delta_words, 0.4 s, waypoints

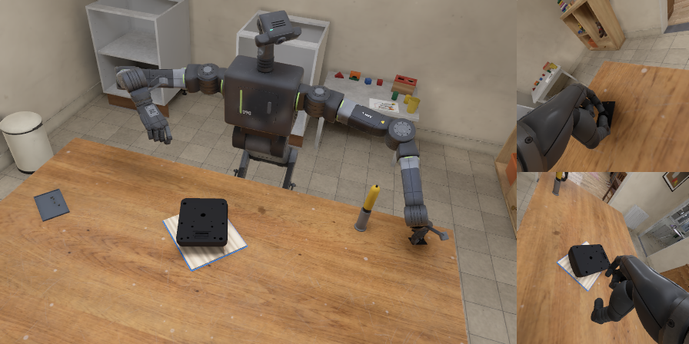R -289 831 1127, 0 100 0, 69 0 -72, 31, tips 16 16 107, 16 78 108, 6 44 74, -10 40 66, -22 39 60. L 679 1105 955, 1 100 0, -74 1 -67, 0, tips 17 -36 106, 19 -55 108, 7 -44 64, -10 -40 57, -21 -41 52. Base. Camera 1126, 5 65 76, 100 -7 0

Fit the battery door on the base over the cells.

R right 0 open 1t500500500i500500500m500500500r500500500l500500500 L left 1 up 23t500495498i500505497m500500499r500499499l500499499
